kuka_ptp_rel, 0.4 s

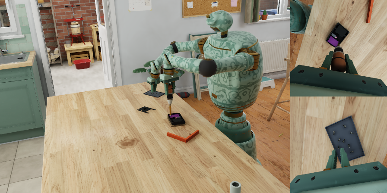R joints 79 71 -89 111 93 -94 -41, 449 -403 804, 8 -18 -98, -92 -39 0, 13. L joints 105 19 -91 95 129 -109 36, 493 45 950, 0 0 -100, 97 26 0, 35. Torso joints 259. Base. Camera 1096 1550 1566, -26 -89 -37, -95 31 -6

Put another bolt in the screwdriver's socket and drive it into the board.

R: PTP_REL {A1 -0.52, A2 -0.22, A3 -0.08, A4 -0.44, A5 -0.64, A6 0.68, A7 -0.29}
L: PTP_REL {A1 -0.02, A2 -0.03, A3 0.00, A4 -0.08, A5 0.00, A6 -0.01, A7 -0.04}
L: GRIP(0.3)
